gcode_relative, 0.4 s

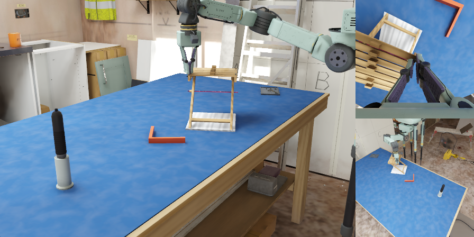R 733 290 226, 1 -2 -100, 63 77 -1, 5. Base. Camera -122 1554 529, 56 -77 -32, -81 -58 -1

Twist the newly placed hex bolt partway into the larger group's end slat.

G91 G1 X-0.1 Y-0.4 Z-3.4 A0.0 B0.0 C0.0 S0.0
